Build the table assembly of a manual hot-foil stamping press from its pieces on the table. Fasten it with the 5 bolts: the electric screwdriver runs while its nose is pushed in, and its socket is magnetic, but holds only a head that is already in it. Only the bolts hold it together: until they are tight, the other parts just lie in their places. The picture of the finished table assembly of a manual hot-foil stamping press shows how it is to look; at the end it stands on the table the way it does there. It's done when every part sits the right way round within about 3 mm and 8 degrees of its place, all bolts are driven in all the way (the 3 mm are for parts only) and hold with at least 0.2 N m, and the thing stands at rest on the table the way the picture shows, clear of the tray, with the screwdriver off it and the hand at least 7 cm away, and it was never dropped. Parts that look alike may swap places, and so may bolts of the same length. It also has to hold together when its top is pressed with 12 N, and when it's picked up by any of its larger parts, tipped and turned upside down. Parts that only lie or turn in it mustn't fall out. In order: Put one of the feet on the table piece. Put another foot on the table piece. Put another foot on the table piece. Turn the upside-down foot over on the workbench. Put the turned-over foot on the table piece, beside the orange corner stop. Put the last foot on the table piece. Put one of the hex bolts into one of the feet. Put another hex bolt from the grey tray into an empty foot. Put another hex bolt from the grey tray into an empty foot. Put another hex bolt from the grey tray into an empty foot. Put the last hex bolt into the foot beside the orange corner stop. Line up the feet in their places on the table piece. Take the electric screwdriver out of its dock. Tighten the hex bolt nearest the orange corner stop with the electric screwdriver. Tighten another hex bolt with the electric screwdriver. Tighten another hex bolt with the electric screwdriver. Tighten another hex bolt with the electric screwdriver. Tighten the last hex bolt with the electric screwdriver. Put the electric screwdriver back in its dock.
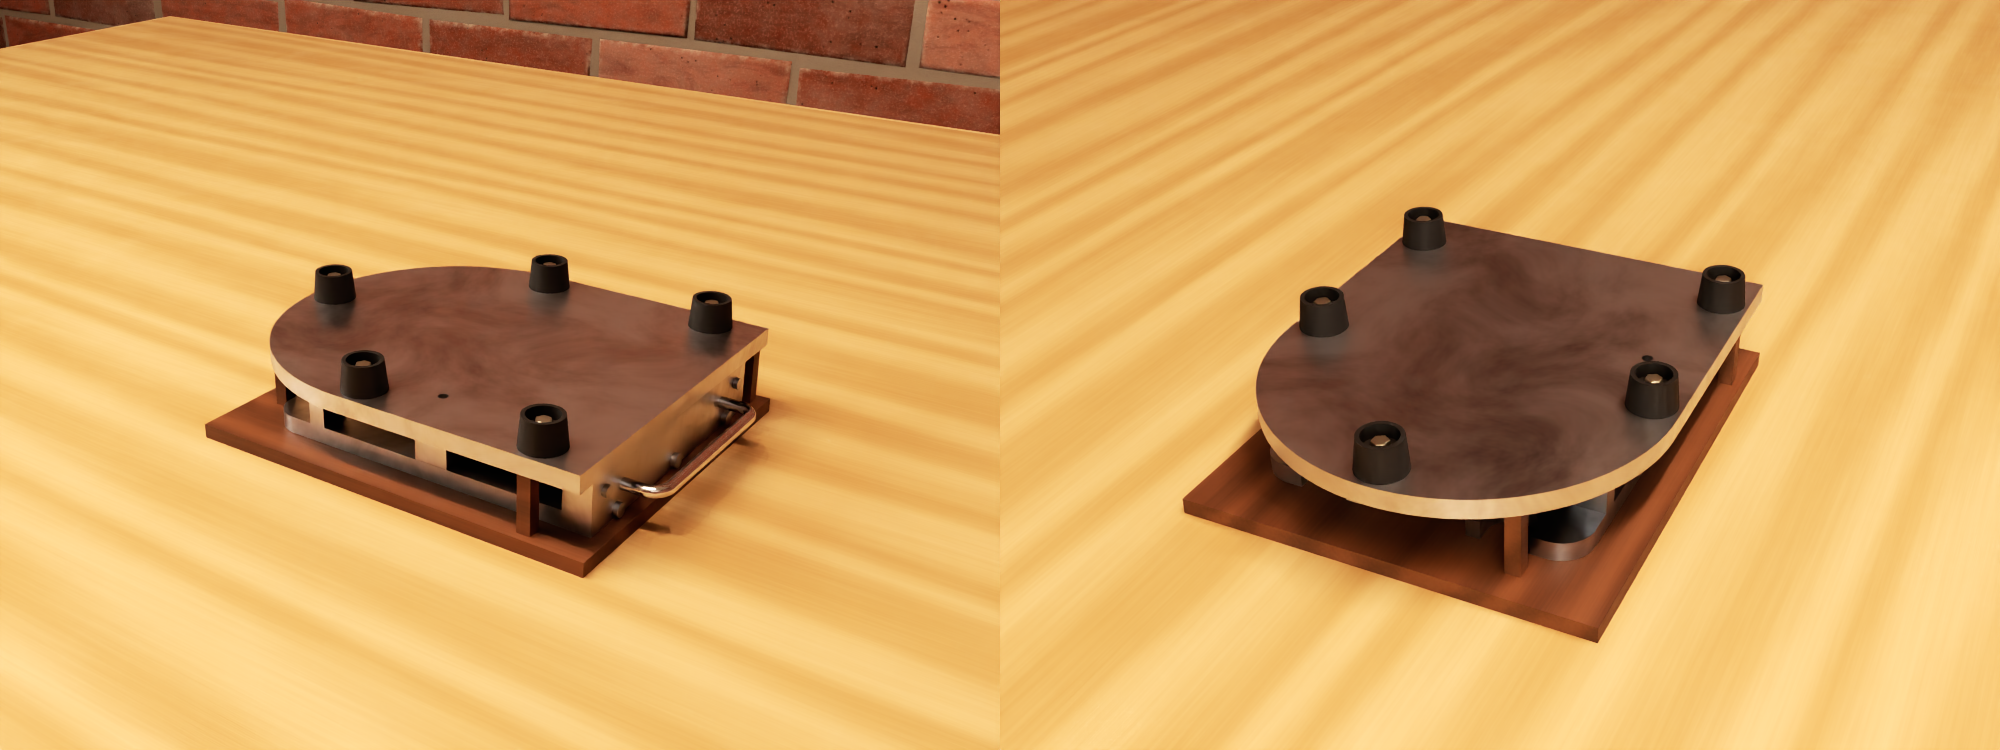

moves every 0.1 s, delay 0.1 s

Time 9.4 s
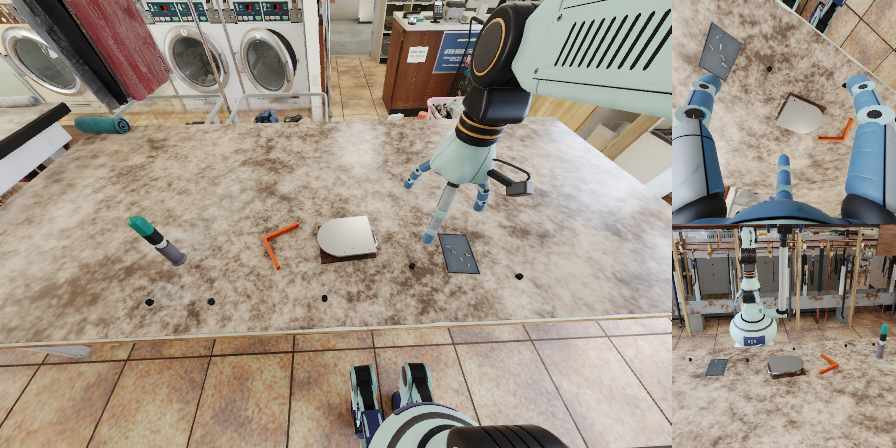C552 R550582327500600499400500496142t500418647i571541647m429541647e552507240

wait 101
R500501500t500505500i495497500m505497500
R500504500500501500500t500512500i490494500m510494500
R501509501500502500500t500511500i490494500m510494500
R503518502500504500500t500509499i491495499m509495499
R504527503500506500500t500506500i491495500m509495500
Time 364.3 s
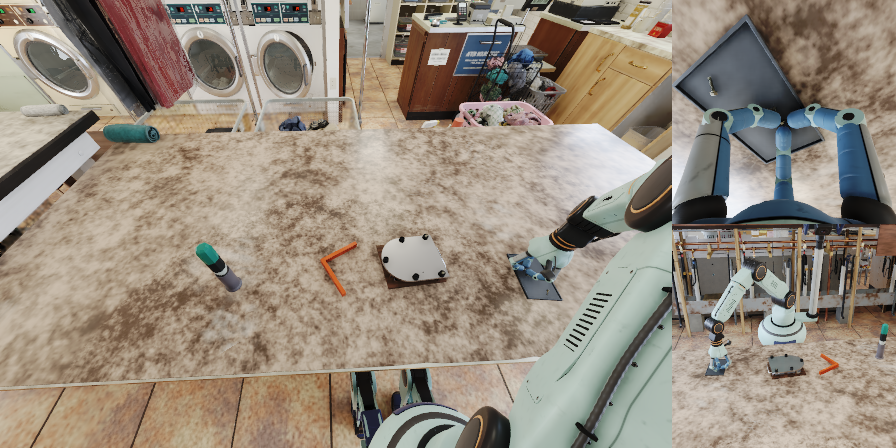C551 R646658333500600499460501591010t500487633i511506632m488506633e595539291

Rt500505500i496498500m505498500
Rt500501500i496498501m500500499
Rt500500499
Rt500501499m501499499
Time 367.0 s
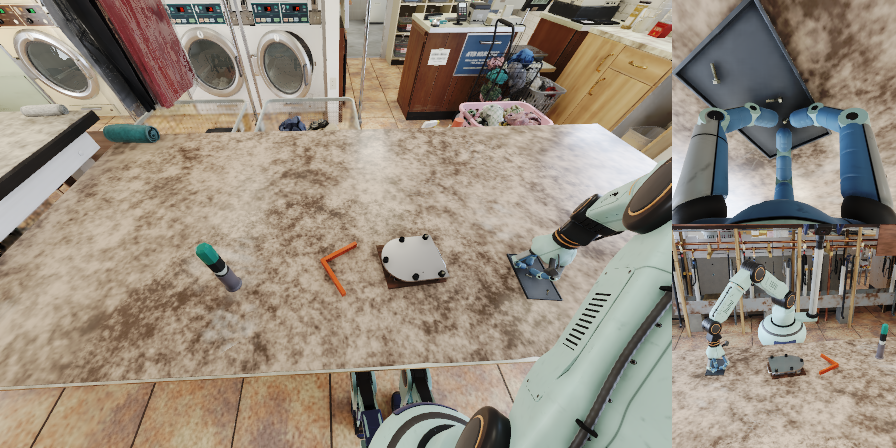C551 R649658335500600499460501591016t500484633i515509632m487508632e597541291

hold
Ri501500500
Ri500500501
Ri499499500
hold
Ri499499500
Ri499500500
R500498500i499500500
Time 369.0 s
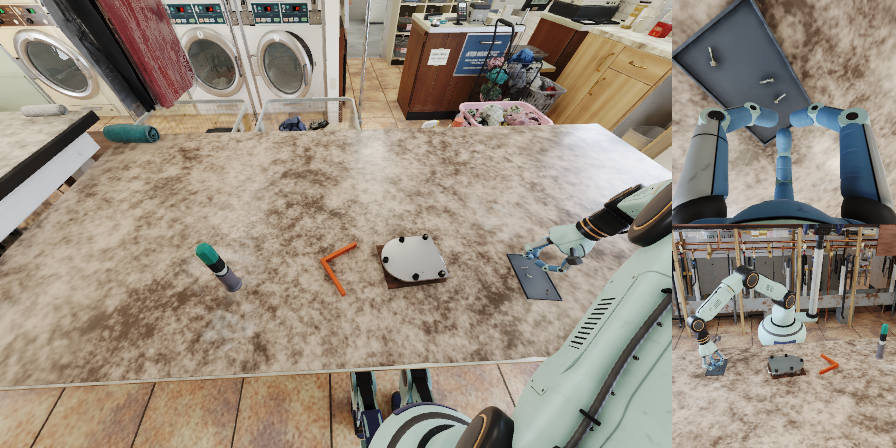C551 R650651339472596502461487591016t500484633i514508632m487508632e607549291

hold
R500501500500500501500
R500500500
hold
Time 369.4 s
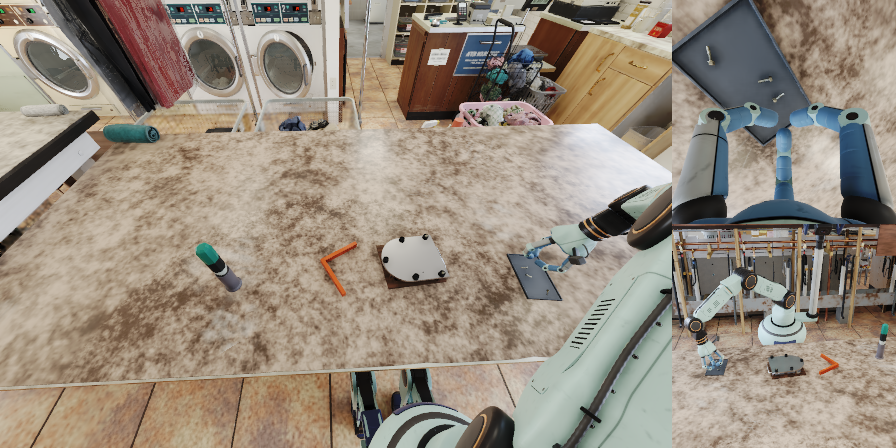C551 R650651339469595502462485591016t500484633i514508632m487508632e608551291

hold
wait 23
R499502499
R498503497500501500500
R498504496
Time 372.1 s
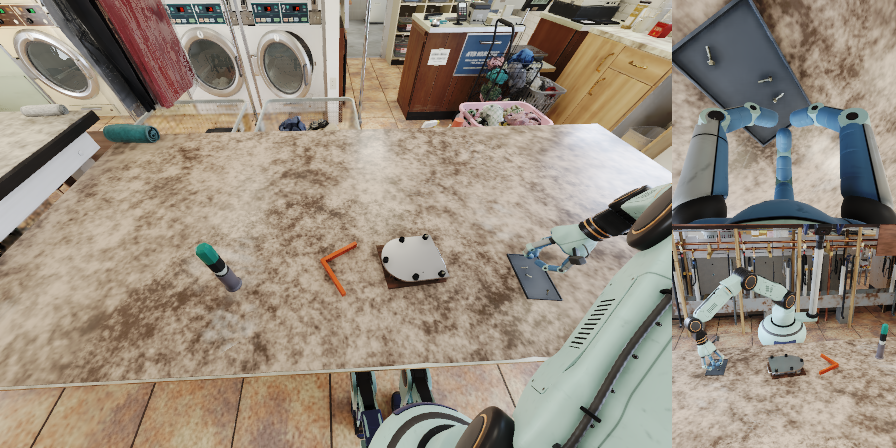C551 R650651339469595502462485591016t500484633i514508632m487508632e608550291

R498504496500501500500
R497504497
R497503497500501500500
R497503497
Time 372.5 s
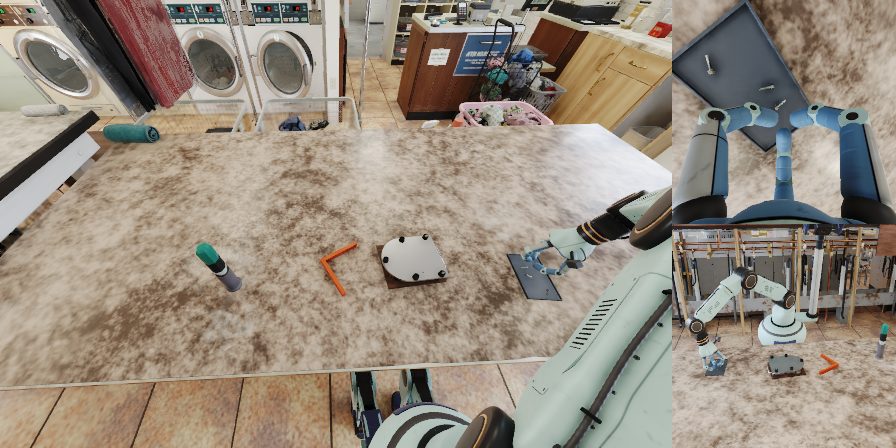C551 R649653337469595503463485592016t500484633i514508632m487508632e607549291

R498504497500501500500
R498505497
R498505497500501500500
R499504497
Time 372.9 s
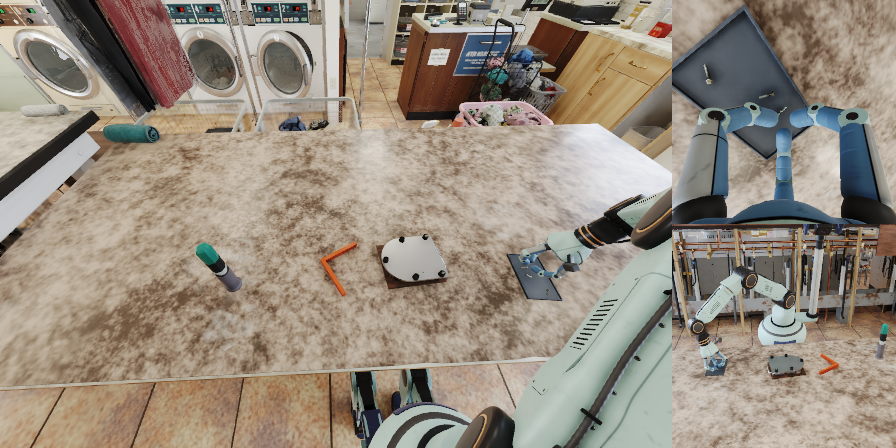C551 R648655336469595503465485592016t500484633i514508632m487508632e607549290

R500504498
R500505499
R500505500
R499503500
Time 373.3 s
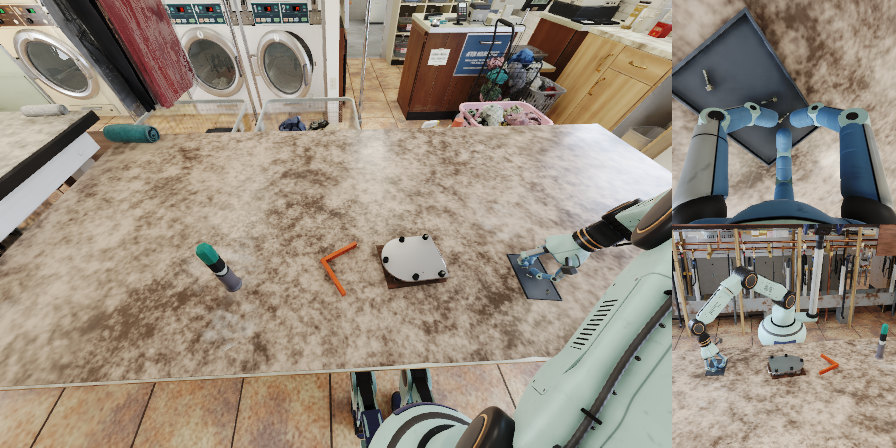C551 R648657335469595503465485593016t500484633i514508632m487508632e608550291

R499502500
R500502500
R500502500
R500502500
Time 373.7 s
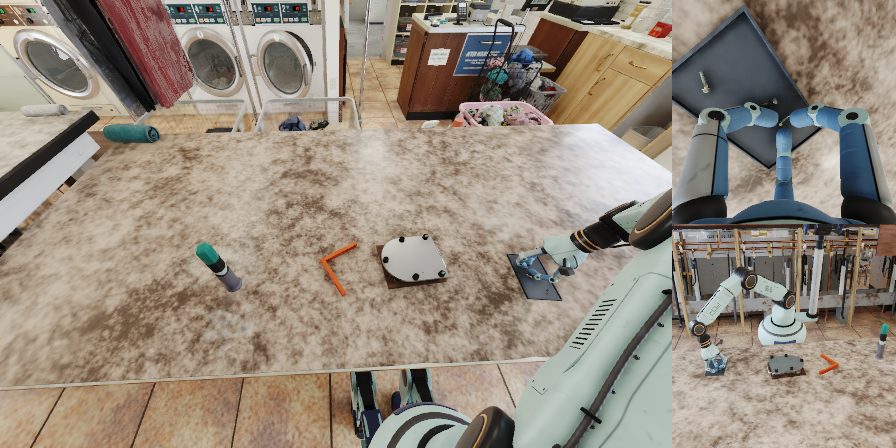C551 R648658335469595503465485593016t500484633i514508632m487508632e608550291

R500502500
R500500500m499500500
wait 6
R500501500
R500502500t500504500i496498500m504498500
Rt500505500
Ri496497500
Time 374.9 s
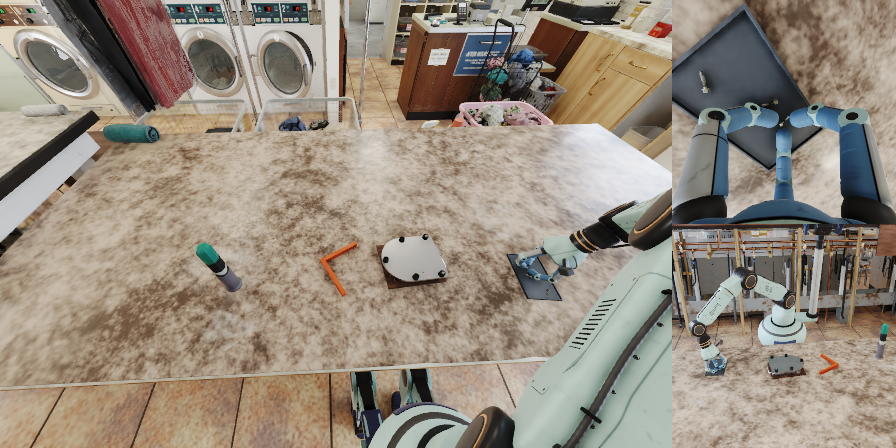C551 R648658335469595503465485593012t500486632i512507633m488507632e608550291

Rt500504501i496497500m503498501
Rt500504501i496497500m503498501
R500501500t500504501i496498500m503498501
Rt500499500i495498500m499500500
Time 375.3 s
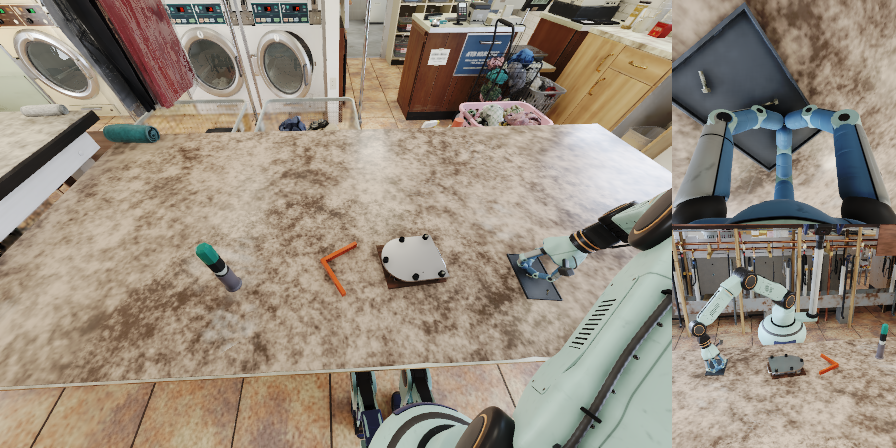C551 R648658335469595503465485593002t500491633i508504633m491505633e608550291

Rt500501498i498499498m502498498
Rt500503497i497498497m505497496
Rm505497497
hold
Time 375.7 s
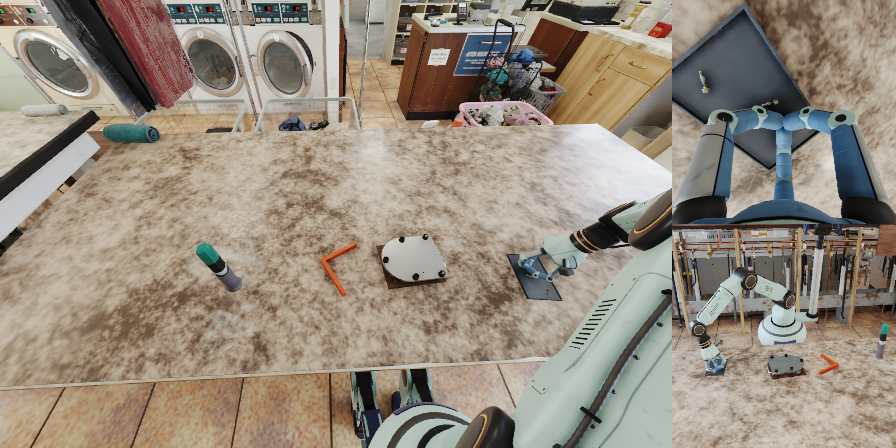C551 R648658335469595503465485593001t500491632i506503631m492505632e608550291

hold
hold
hold
hold
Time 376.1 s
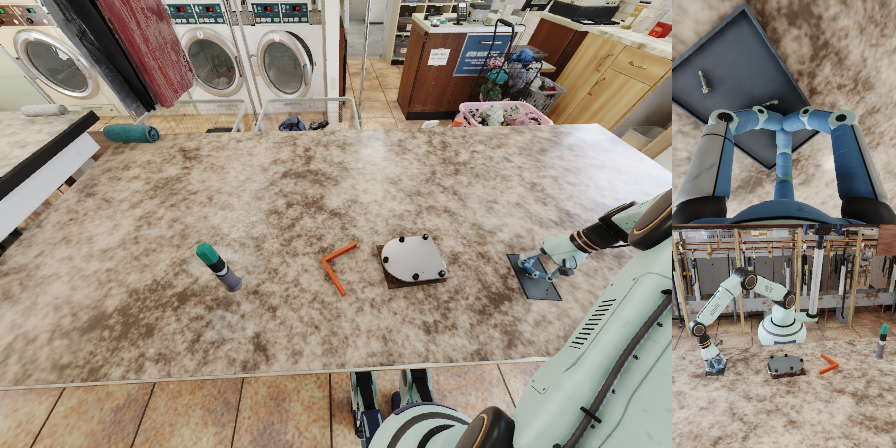C551 R648658335469595503465485593000t500492632i506503631m492505632e608550291

R500500500
R500497500i498499500
R500492500
R500487500
R500487500500500499500
R503490500500500497500i497499498
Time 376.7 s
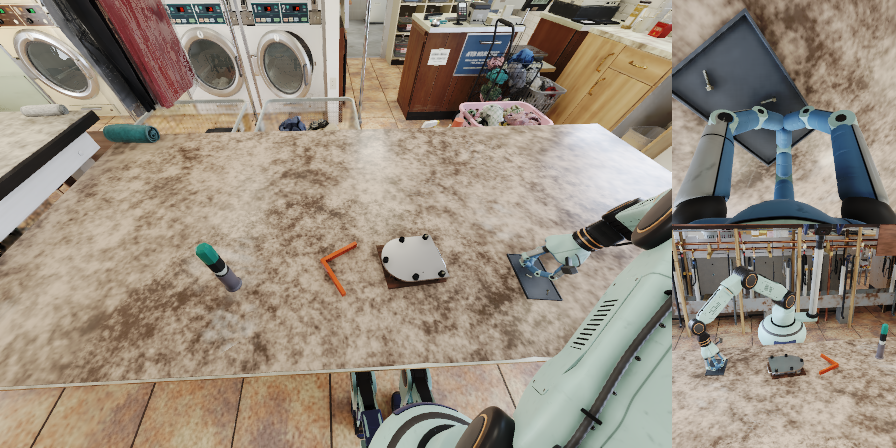C551 R648654335470595503465485593000t500492632i507503632m492504632e607548290

R506494499500499494500
R511498499499499491500
R514500498499498487500
R517501497498498484500
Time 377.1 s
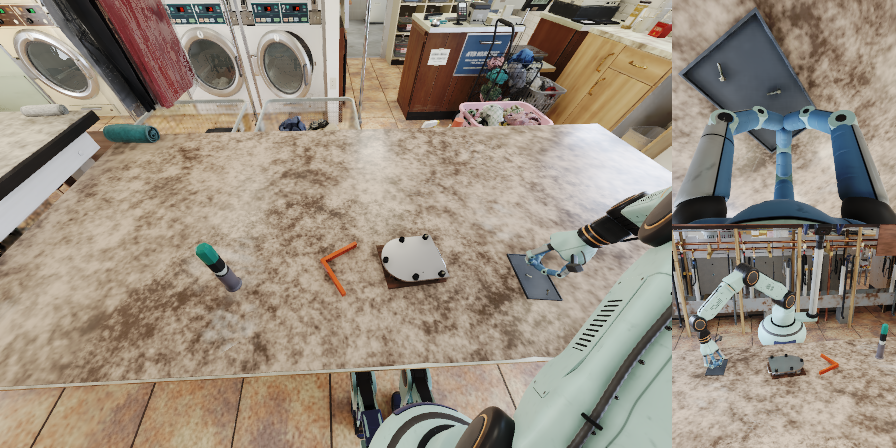C551 R651652335480598502463490592000t500492632i507503632m492504632e604544289

R519500497498498482500
R520501498498498482500
R520500499498498482500
R519500499498498483500t500503498
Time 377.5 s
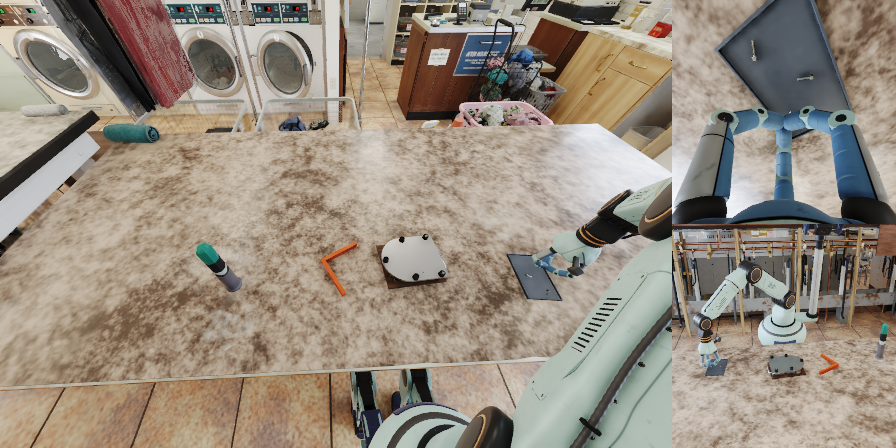C551 R660653333505600500459502591000t500492632i506503632m492504632e600541289

R516500498498499485500
R512500498499499488500
R508501498499499490500m504498497
R503504499499499492500
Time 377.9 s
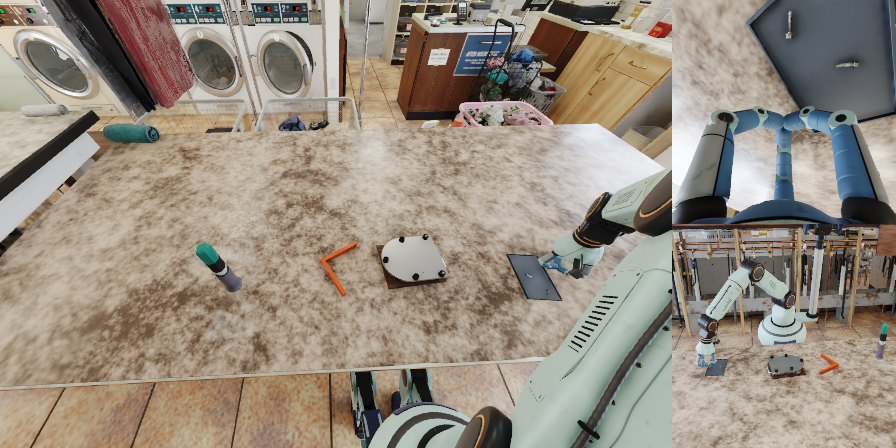C551 R667653332524597498458513590000t500492632i506504632m492504632e598540290

R499505500499500494500
R498505501500500496500
R498505501500500497500
R499504501500500497500
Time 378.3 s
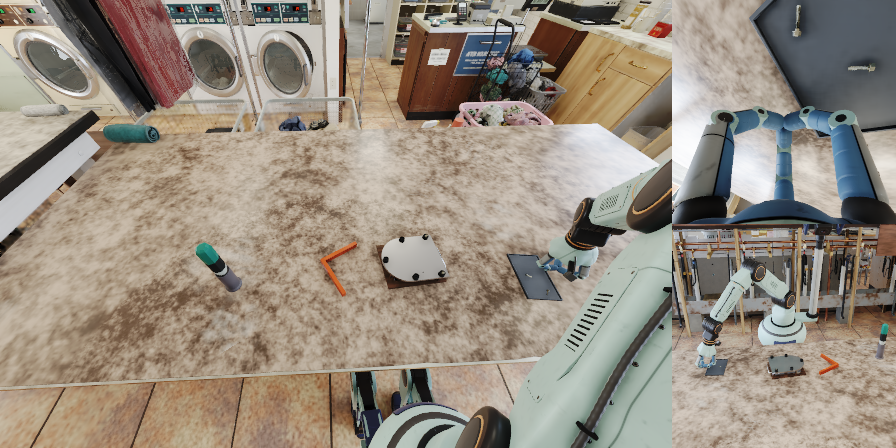C551 R667655332532595497459516590000t500492632i506504632m492505632e596540291

R498502500
R497501500
R497501500
R496501500
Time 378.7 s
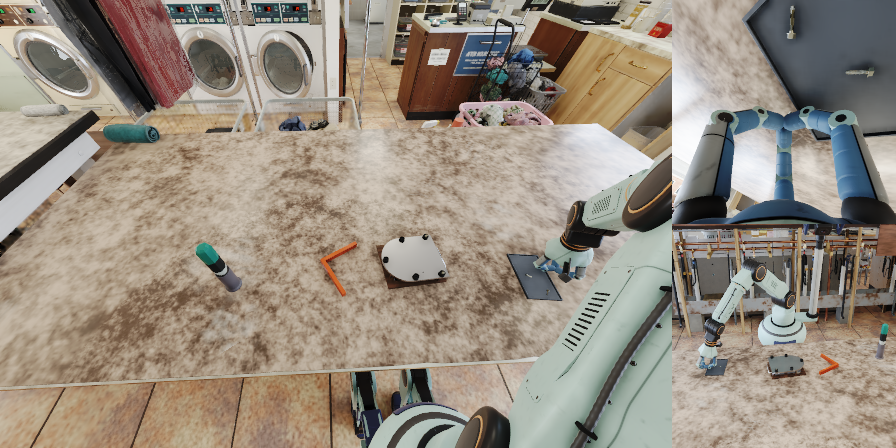C551 R667656332534594497459517590000t500492632i506504632m492505632e595539291

R496500500
R496499500500500502500
R497499500500500505500
R498500500500500508500
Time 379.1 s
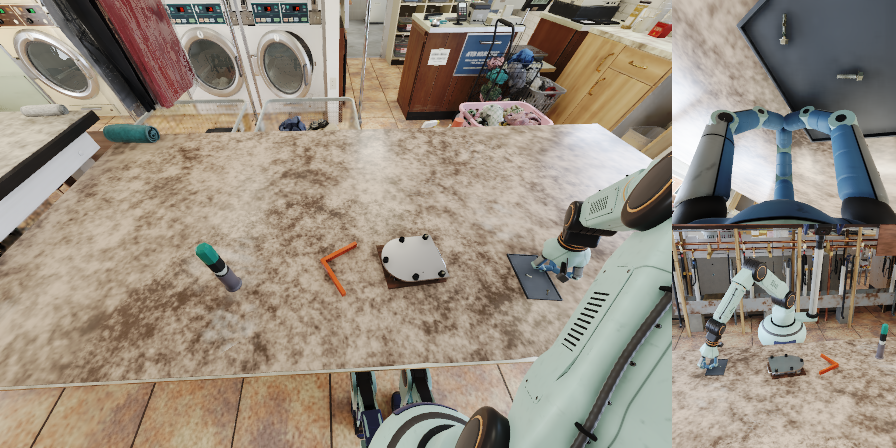C551 R665655332532595497459517590000t500492632i506504632m492505632e595539291

R498500500501500511500
R499500500501500512500
R500501500501500511500
R500501500501500510500
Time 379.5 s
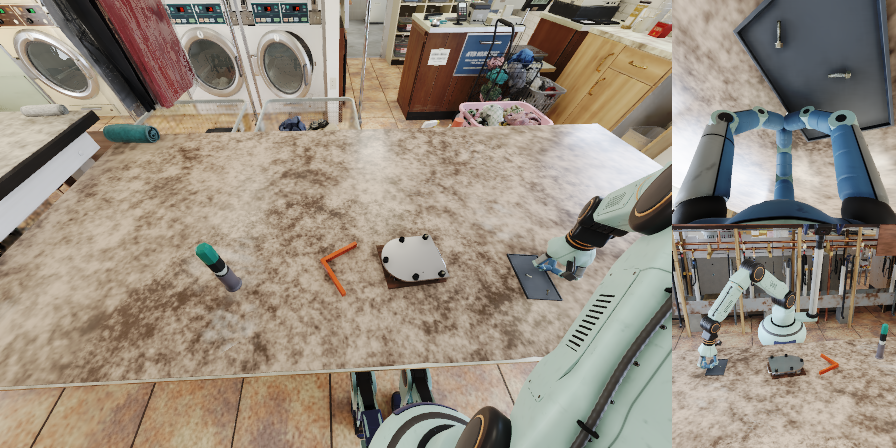C551 R664656333517598498457509590000t500492632i507504633m493505632e599542290

R500500500500500509500m503498498
R499500500500500506500
R499500500501500504500
hold
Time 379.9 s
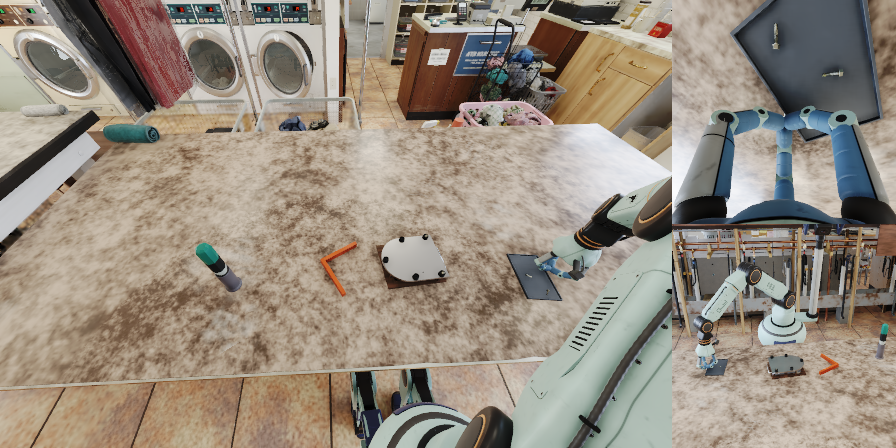C551 R663656333506600499456504590000t500492632i507504633m493505632e602544290

Rm503499498
hold
hold
hold
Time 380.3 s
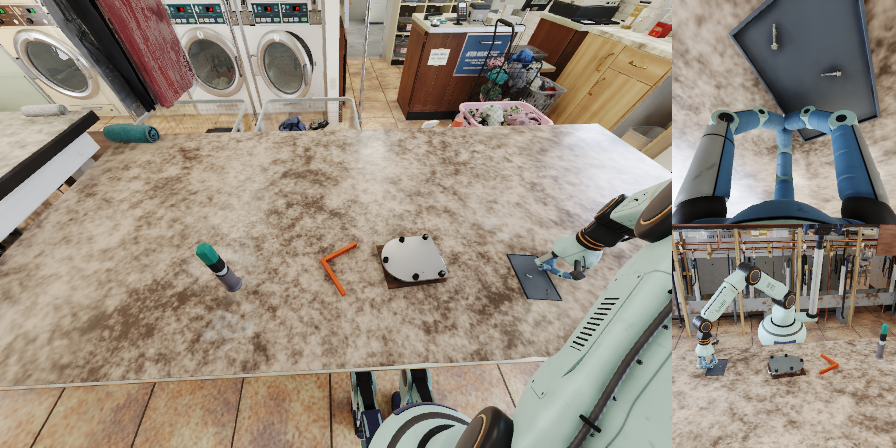C551 R663656333505600499456503590000t500493632i507504633m493505632e603544290

Rt500501500i497498497m502499499
Ri498498498m501500499
hold
Rt500500501i499499498m501500500
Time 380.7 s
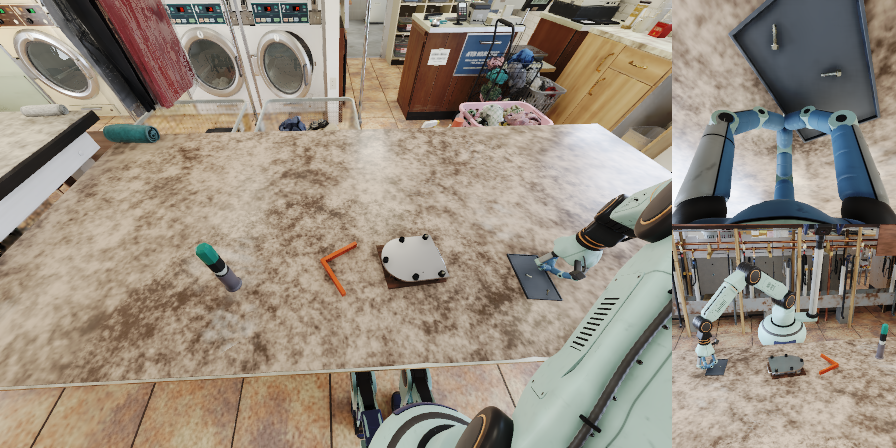C551 R663656333505600499456503590000t500492632i507504633m493505632e603544290

Rt501500500i499499499
Ri501500500m500499500
R499500500t500499500i501501500m499500500
hold
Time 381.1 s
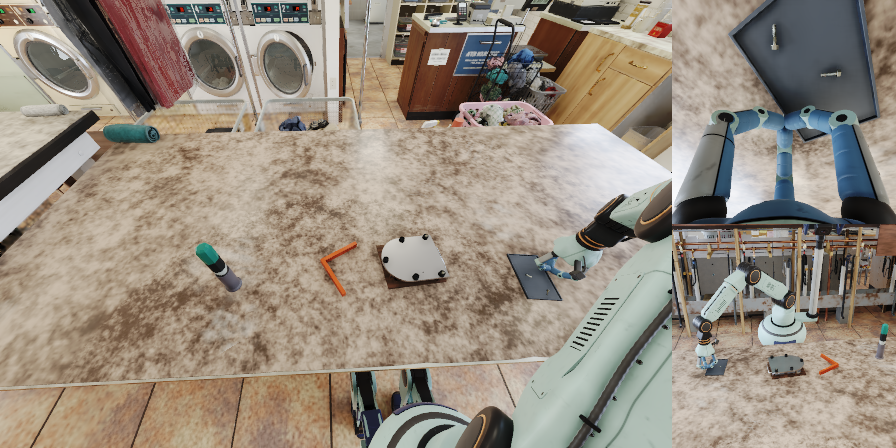C551 R663656333505600499456503590001t500492632i508504633m492505632e603544290

Rt500494500i505503500m496502500
hold
hold
hold
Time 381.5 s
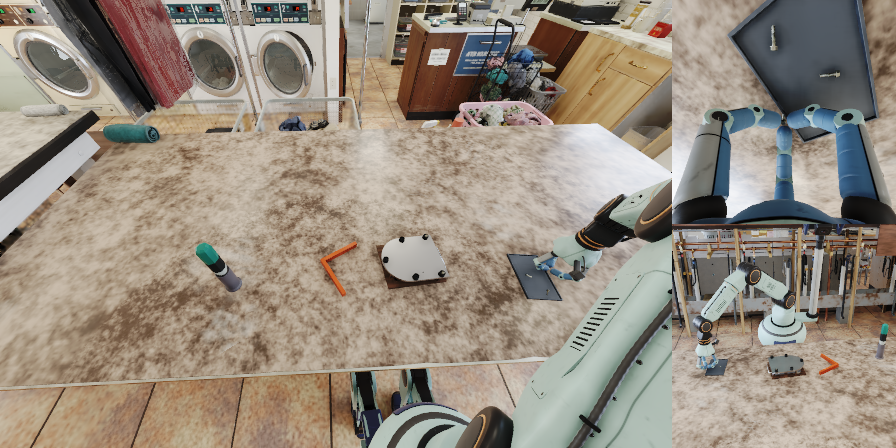C551 R663656333505600499456503590011t500486632i512507633m489507632e602544290

hold
R501501500m499500500
hold
R501502500
hold
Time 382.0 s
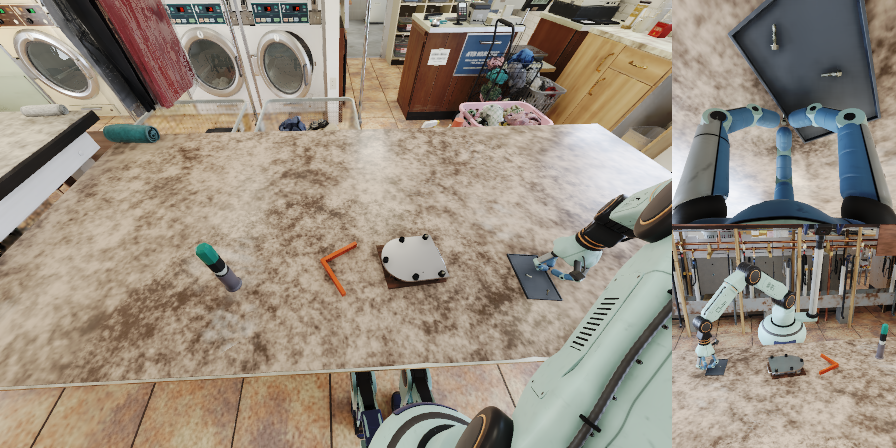C551 R663656333505600499456503590012t500486632i512507633m488507632e603544290

R500501500
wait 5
Rt500505500i495497499m504498500
hold
Rm504498500
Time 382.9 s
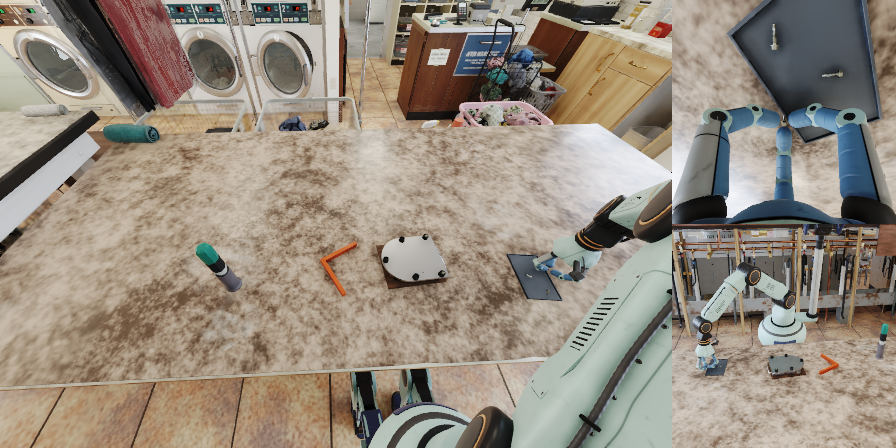C551 R663656333505600499456503590008t500488632i510506633m489506632e603544290

Rt500504500i496497500m504498500
R500501500t500504500i496498500m504497500
Rt500500499i499499499m501499499
Rt500501498i497498496m503498496
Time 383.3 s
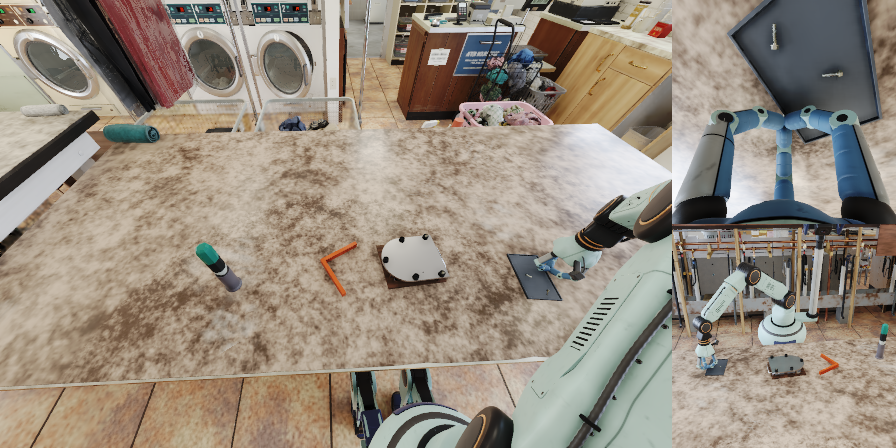C551 R663656333505600499456503590001t500492633i507504633m492504633e603544290

hold
Ri497499498m503499498
Ri498499499
hold
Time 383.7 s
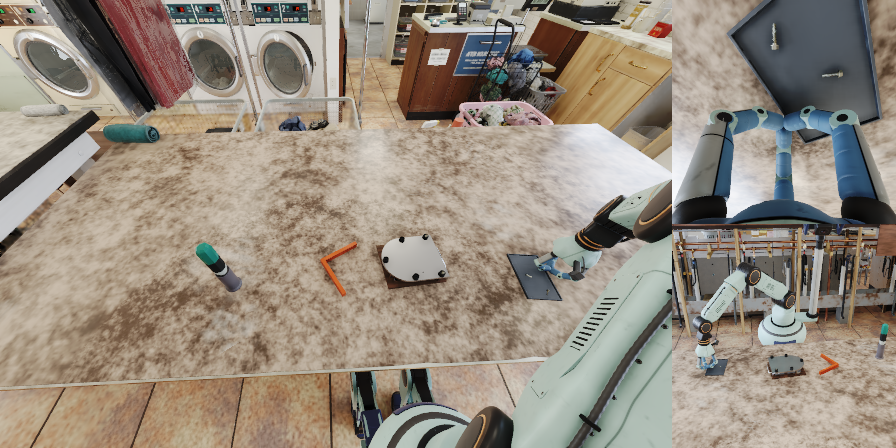C551 R663656333505600499456503590001t500492632i507504631m493504631e603544290

hold
hold
hold
hold
hold
hold
Rm502499499
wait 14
Rm502498499
hold
Rt500502499
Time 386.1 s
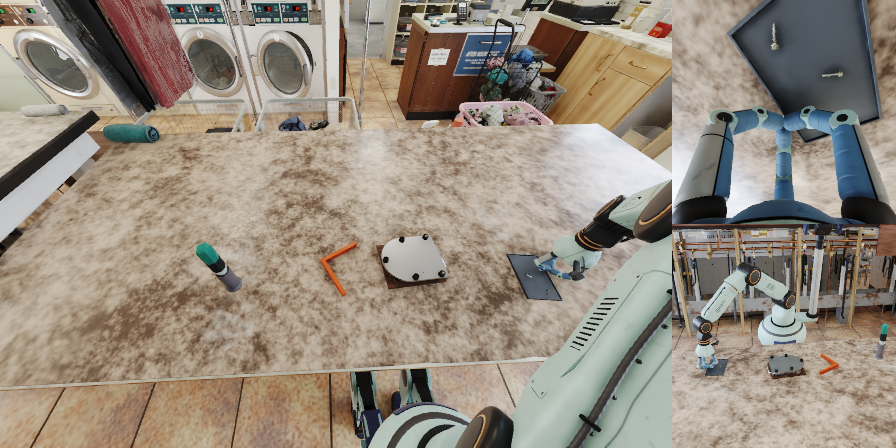C551 R663656333505600499456503590001t500492632i507504631m492504632e603544290

hold
Rm502499499
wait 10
Ri498500500
hold
hold
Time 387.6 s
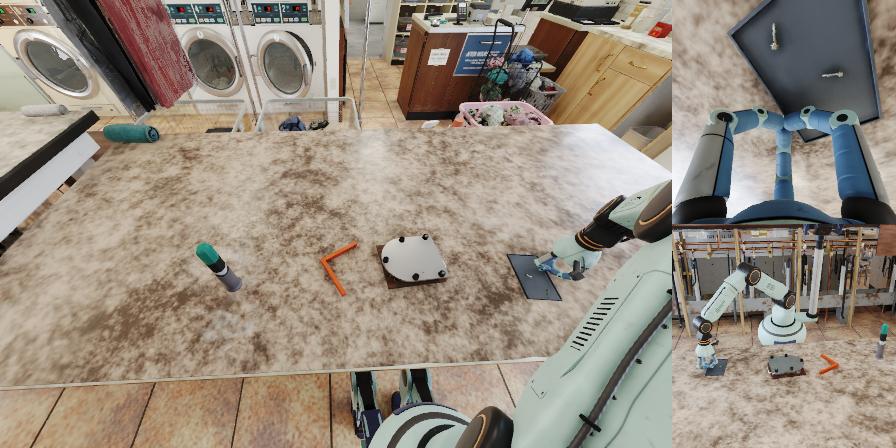C551 R663656333505600499456503590001t500492632i507504632m493504632e603544290

Ri498499499
R500501500
hold
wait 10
R500498500
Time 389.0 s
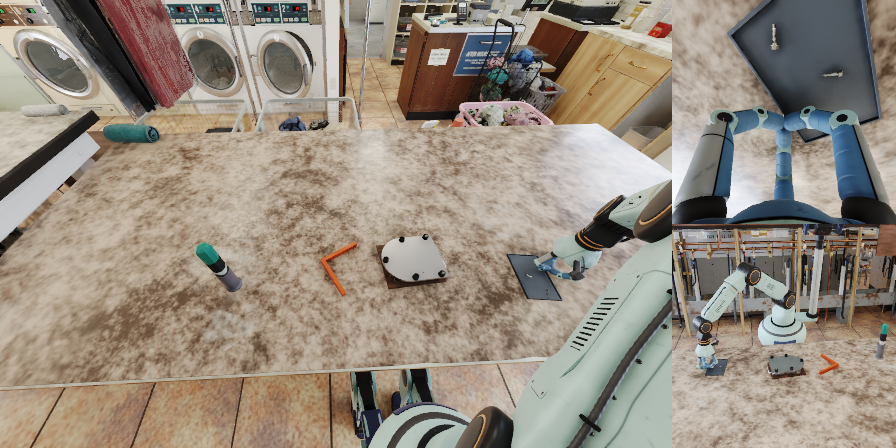C551 R663656333505600499456503590000t500492632i507504632m493504632e603544290

R500493500
R497487500
R494481500
R488474499
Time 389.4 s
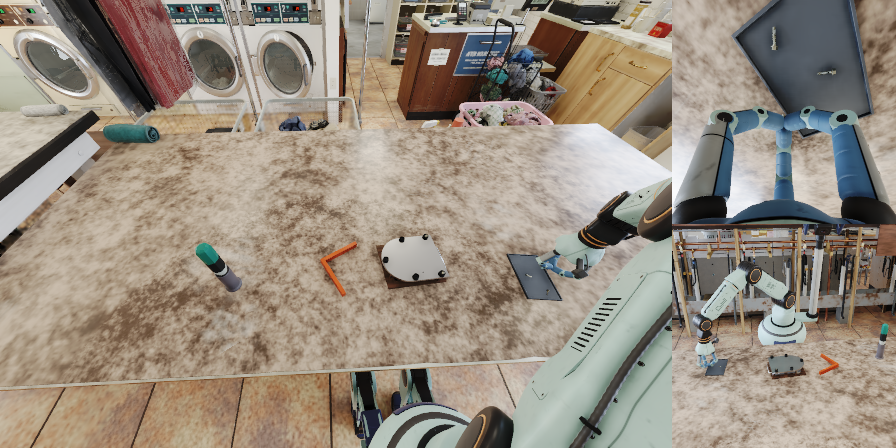C551 R662651333505600499456503590001t500492632i507504632m493504632e601541289

R483469498499501500500
R475473498500505500500
R467483497500508501500
R460492496500511501500
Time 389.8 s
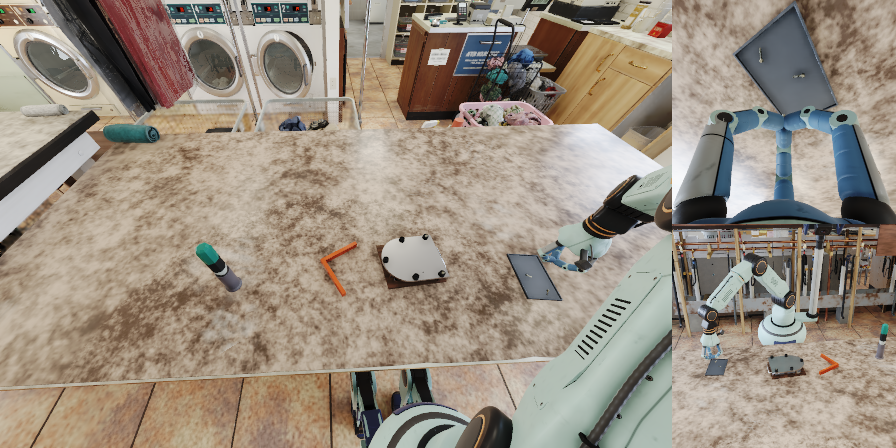C551 R651641332505600499462503593001t500492632i507504632m493504632e592531285

R455497496500514501500
R452499496501516501500
R453499496501516501500
R452499496500515502500
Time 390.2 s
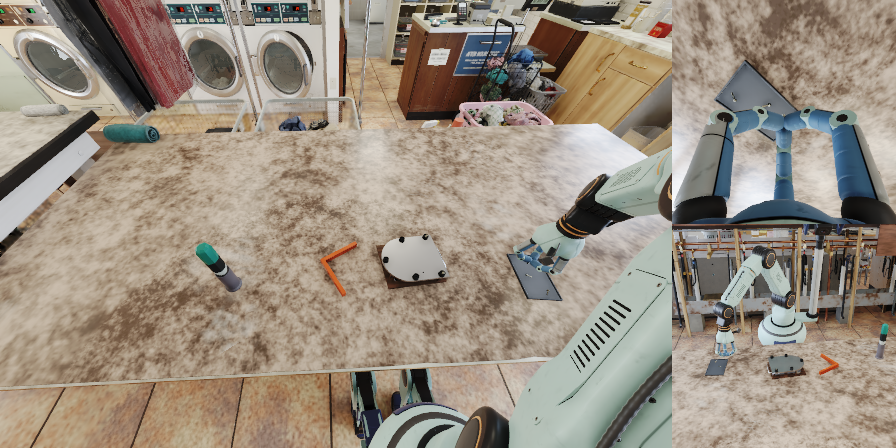C551 R632640330505600499484501599000t500492632i507504632m493504632e580524282

R451499497500515502500
R451500497500516502500
R451500496500516502500
R450500496501515501500
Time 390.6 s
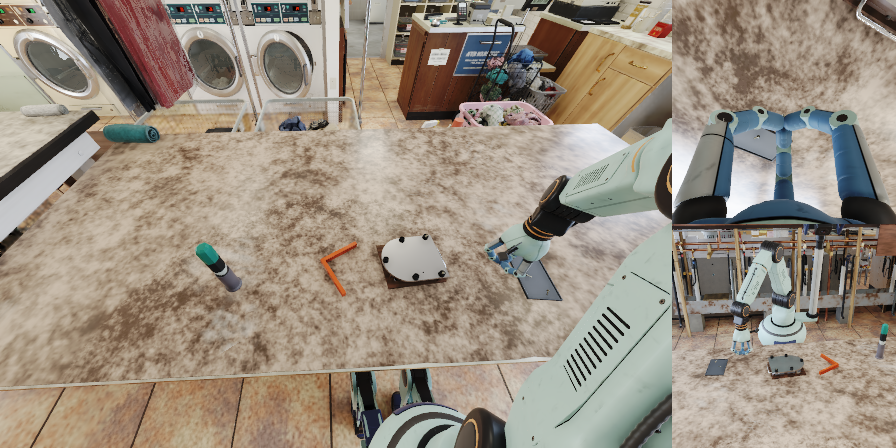C551 R610639328503600499507501600000t500492632i507504632m493504632e570518277

R451500496501515501500
R451501496500516502500
R451501495500516502500
R451500495500515502500
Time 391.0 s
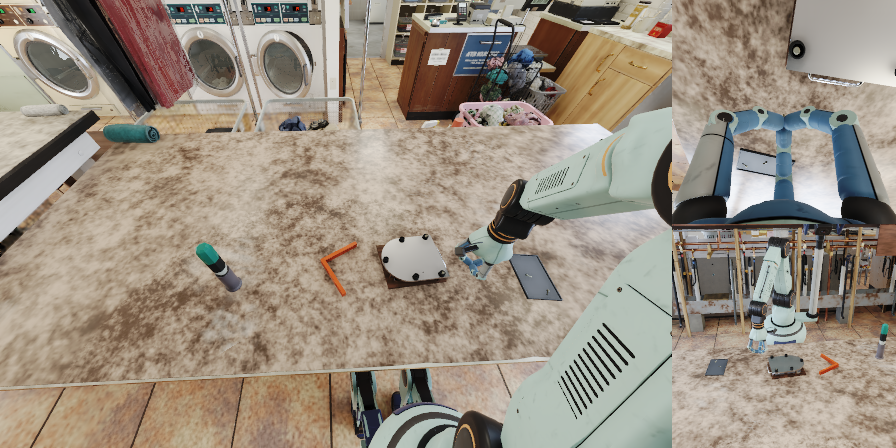C551 R589640327502600499530501595000t500492632i507504632m493504632e561514273

R451499495500515502500
R453500495500515502500
R457502495500513501500
R463504496500510501500
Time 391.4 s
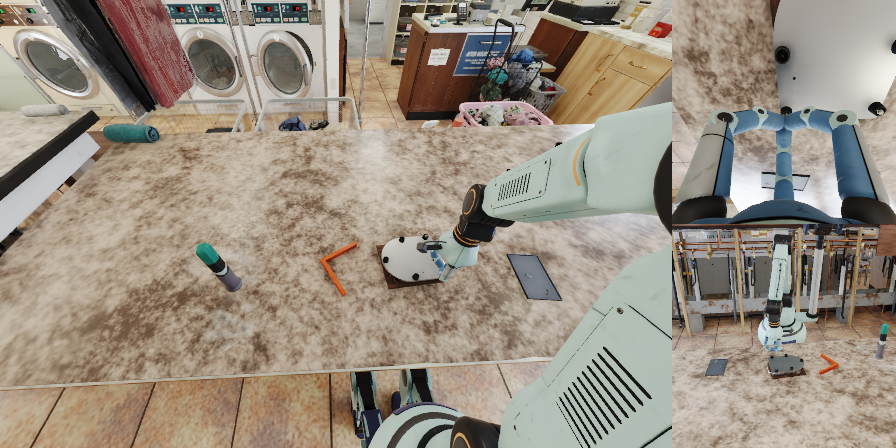C551 R569640324501600499550501587000t500492632i507504632m493504632e555512268

R471505498500506501500
R480505500
R486504500500501501500
R492502500
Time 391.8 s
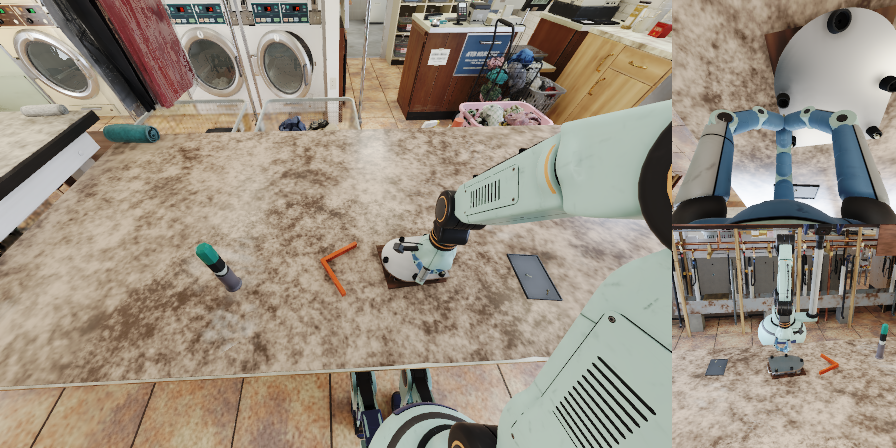C551 R559642324501600499555501584000t500492632i507504632m493504632e553512269

R495502500
R497501500500500501500
hold
Rm502499499
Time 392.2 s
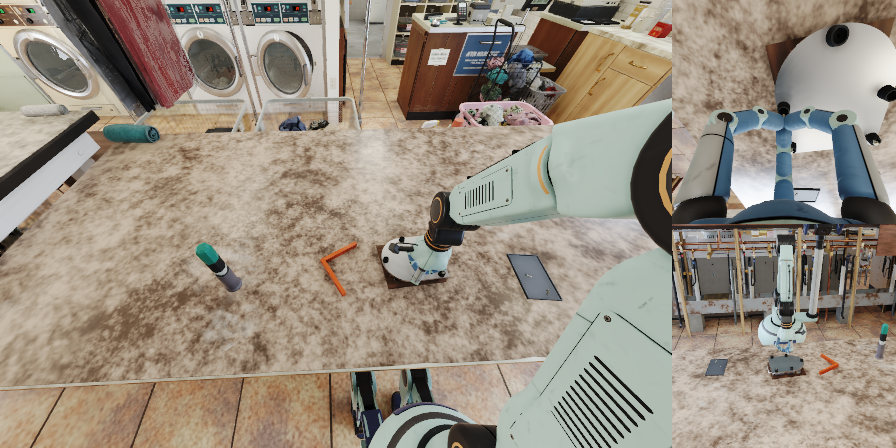C551 R557642324500600499555501584000t500492632i507504632m492504632e553512269

hold
hold
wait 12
R500501500
R500503500
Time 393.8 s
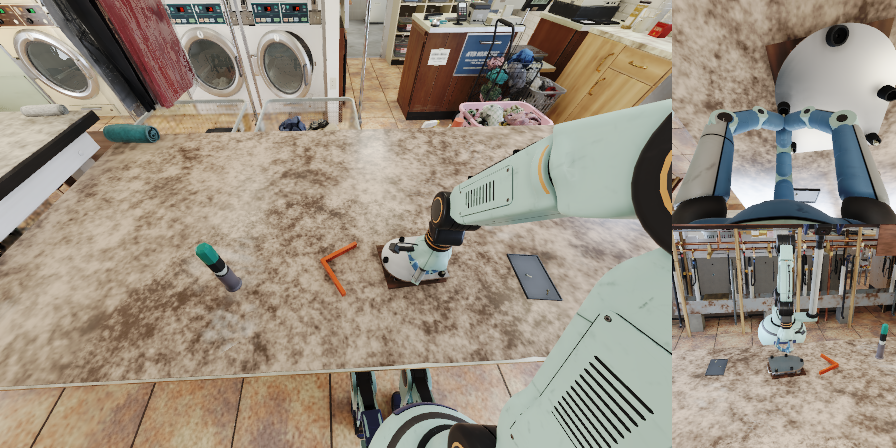C551 R557642324500600499555501584000t500492632i507504632m493504632e553512269

R500504500
R500505500i498498498
R500505499
hold
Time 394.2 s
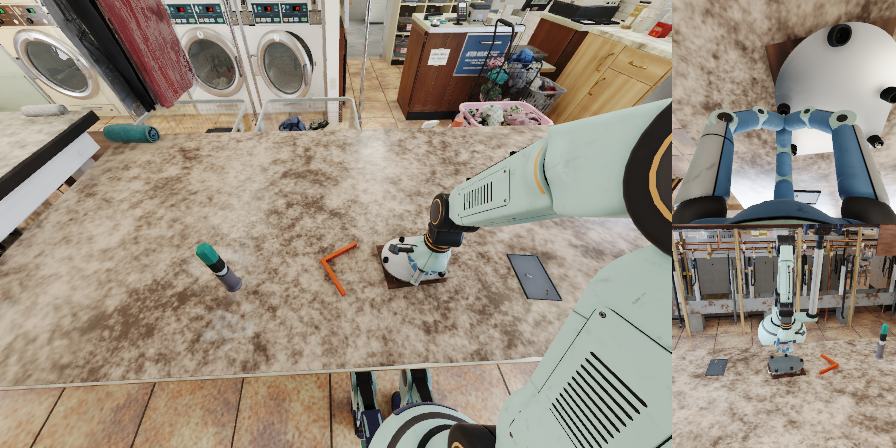C551 R557644323500600498555501584000t500492632i507504632m493504632e553513271

R500501500
hold
hold
hold
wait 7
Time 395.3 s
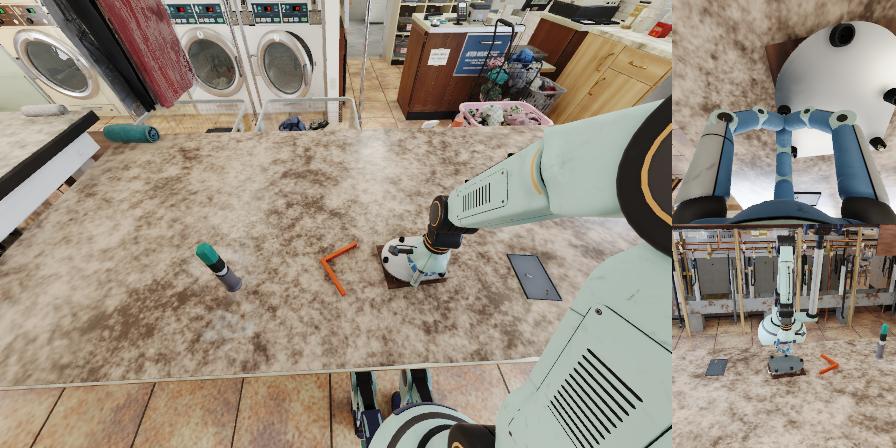C551 R557644323500600499555501584000t500492632i507504632m493504632e553513271

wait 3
R500501499i498499499
Rm501499500
Ri499499499
Rt500501499
R500501500m501500499
